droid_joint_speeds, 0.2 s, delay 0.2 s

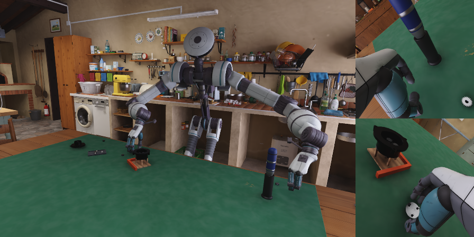R joints 51 51 -51 118 23 -71 57, 634 -215 27, 0 0 -100, 100 -1 0, 50, tips 21 22 153, 33 93 155, 9 93 155. L joints 42 67 -22 66 94 -49 -39, 675 734 42, 0 0 -100, -97 26 0, 11, tips 24 -36 133, 26 -81 135, 8 -54 93. Torso joints 480. Base. Camera 1669 665 531, -86 -46 -21, -48 88 2

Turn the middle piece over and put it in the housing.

[0.01, 0.00, 0.01, 0.01, 0.01, -0.02, 0.00, 0.58, 0.000, 0.000, 0.000, 0.000, 0.000, 0.000, 0.000, 0.000, 0.000, 0.00, 0.00, 0.00, 0.00, 0.00, 0.00, 0.00, 0.90, 0.000, 0.000, 0.000, 0.000, 0.000, 0.000, 0.000, 0.000, 0.000, 0.000, 0.000, 0.000, 0.00]
